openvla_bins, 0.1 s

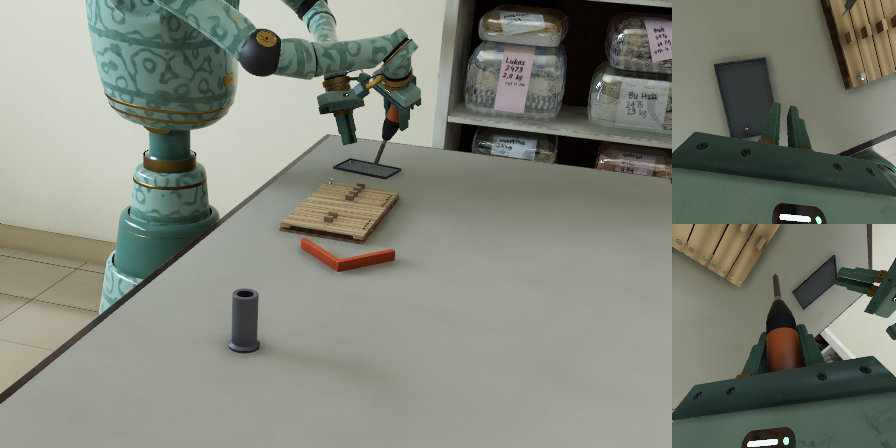R 137 -237 1992, 7 59 81, -62 -61 49, 37. L 33 -210 2193, 22 97 3, -76 19 -63, 11. Base. Camera 643, 6 -94 -34

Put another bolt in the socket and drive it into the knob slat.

129 129 125 118 130 118 0 128 129 140 138 128 137 26 128 128 128
